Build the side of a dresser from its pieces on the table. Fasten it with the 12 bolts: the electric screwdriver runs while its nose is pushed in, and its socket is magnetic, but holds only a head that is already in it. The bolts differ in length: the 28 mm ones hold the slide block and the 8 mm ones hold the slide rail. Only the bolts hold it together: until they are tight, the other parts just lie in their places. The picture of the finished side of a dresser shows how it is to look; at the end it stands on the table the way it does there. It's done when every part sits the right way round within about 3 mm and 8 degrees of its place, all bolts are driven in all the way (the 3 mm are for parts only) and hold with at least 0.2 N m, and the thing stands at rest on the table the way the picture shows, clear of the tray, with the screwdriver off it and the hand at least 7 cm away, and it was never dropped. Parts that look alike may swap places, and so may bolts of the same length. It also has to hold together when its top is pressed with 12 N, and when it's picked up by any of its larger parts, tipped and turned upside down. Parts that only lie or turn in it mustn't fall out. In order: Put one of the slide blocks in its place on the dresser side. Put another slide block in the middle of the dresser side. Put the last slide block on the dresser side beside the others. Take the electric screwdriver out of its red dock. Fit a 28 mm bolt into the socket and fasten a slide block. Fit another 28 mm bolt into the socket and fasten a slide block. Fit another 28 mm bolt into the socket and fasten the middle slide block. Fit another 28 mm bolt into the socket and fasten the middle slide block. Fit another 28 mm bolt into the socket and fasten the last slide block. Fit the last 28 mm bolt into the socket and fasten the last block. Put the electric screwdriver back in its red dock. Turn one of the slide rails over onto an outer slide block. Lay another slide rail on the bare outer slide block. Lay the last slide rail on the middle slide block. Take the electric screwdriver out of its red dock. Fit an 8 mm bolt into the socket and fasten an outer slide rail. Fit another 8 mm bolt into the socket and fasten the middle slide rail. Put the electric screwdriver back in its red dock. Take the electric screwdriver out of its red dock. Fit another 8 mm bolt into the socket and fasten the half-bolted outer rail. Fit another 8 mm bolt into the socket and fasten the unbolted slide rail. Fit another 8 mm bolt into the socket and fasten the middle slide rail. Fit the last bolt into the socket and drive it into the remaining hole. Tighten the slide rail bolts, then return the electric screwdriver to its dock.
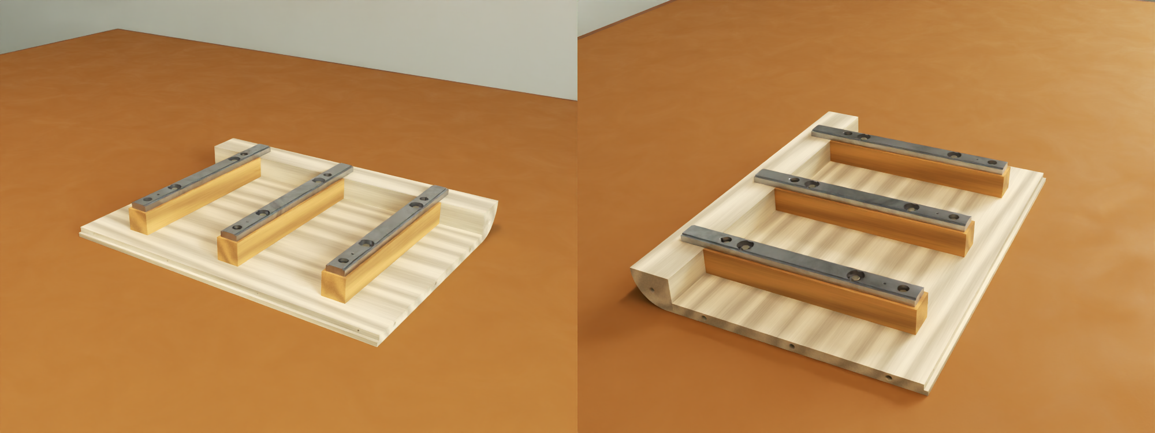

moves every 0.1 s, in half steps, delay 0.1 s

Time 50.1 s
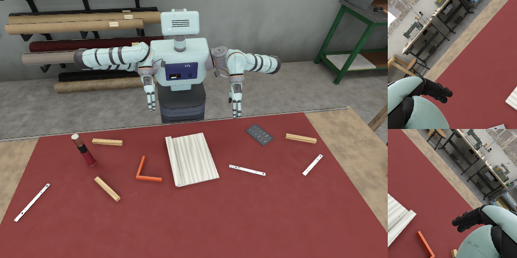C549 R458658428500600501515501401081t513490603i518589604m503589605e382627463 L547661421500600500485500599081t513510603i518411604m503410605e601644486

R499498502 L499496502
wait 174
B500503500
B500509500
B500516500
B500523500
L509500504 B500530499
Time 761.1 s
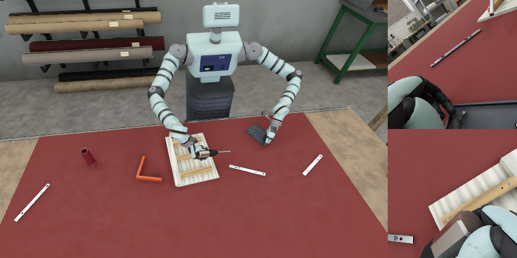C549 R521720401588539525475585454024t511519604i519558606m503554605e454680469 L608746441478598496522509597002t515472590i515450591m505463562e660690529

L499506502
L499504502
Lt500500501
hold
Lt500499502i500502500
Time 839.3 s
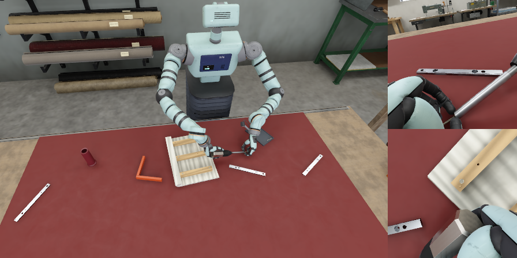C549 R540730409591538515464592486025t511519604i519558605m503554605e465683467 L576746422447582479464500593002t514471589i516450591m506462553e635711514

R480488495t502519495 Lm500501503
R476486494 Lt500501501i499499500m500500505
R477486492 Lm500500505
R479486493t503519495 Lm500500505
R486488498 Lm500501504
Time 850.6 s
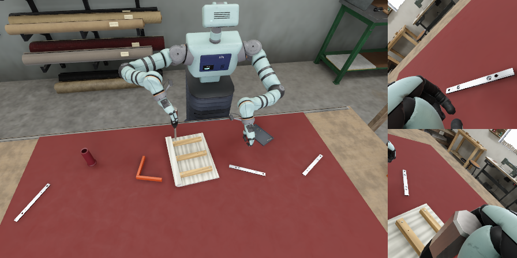C549 R480687430517598509547500412025t511519604i519558605m504554605e413666499 L575724422500600500464500593003t514472590i515449591m505464562e624692493

hold
hold
hold
hold
hold
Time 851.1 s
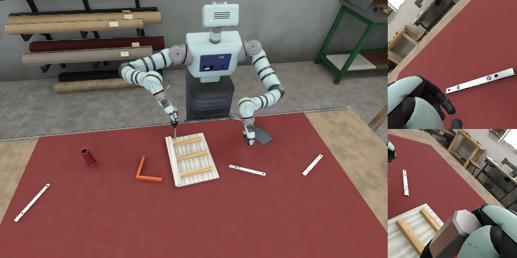C549 R480687430517598509547500412025t511519604i519558605m504554605e413666499 L575724422500600500464500593003t514472590i515449591m505464562e624692493

hold
Rt504520495
hold
hold
hold
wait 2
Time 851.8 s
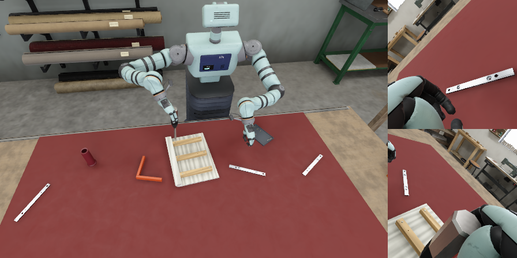C549 R480687430517598509547500412025t511518604i518558605m504553605e413666499 L575724422500600500464500593003t514472590i515449591m505464562e624692493

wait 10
Rt503520494
hold
hold
hold
hold
hold
hold
hold
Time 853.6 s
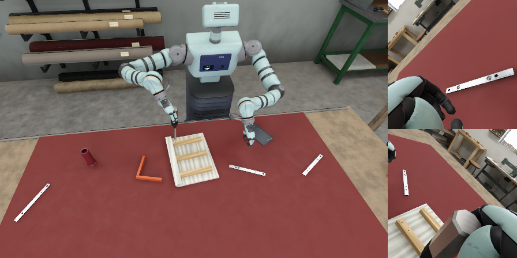C549 R480687430517598509547500412025t511518604i519558605m504553605e413666499 L575724422500600500464500593003t514472590i515449591m505464562e624692493

hold
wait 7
R502494505
R500496509
R498500510
R496502514m500496499
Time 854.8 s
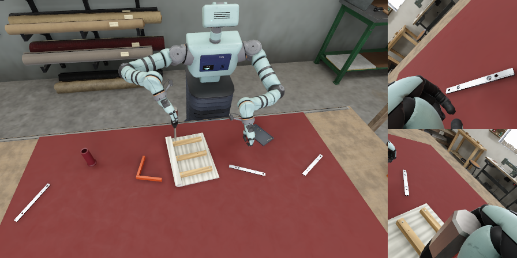C549 R480687431517598509547500412025t511518604i519558605m504553605e413666500 L575724422500600500464500593003t514472590i515449591m505464562e624692493

R497506516
R499506513
R499504508m500496498
R498500504
R498498504
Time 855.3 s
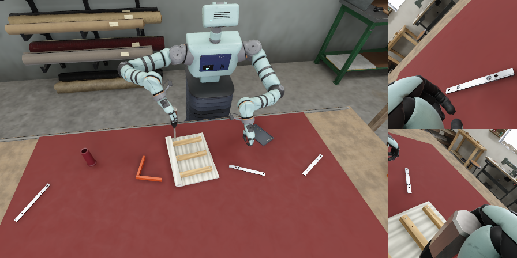C549 R479690433517598509547500412025t511519604i518558605m503553605e411666502 L575724422500600500464500593003t514472590i515449591m505464562e624692493

R501496503
hold
hold
hold
hold
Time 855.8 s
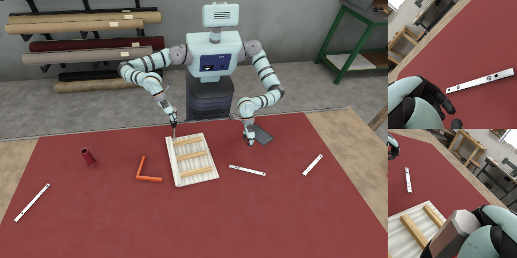C549 R478691433517598509547500412025t511518604i518558605m503553605e411666503 L575724422500600500464500593003t514472590i515449591m505464562e624692493

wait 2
R502494505
R502496505
R503496503
R505494504
R505494504
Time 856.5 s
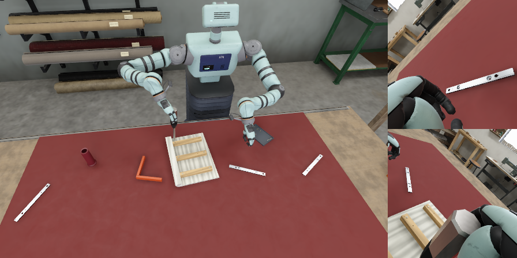C549 R479691433517598509547500412025t511518604i518558605m503553605e411666503 L575724422500600500464500593003t514472590i515449591m505464562e624692493

R505496504
R504498506
R504498506
R503498503
R501500503
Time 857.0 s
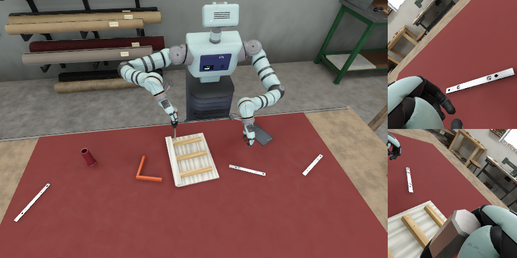C549 R479691434517598509547500412025t511518604i518558605m503553605e411666503 L575724422500600500464500593003t514472590i515449591m505464562e624692493

R499502502
R501500503
R502502501
R502506501
R503506503
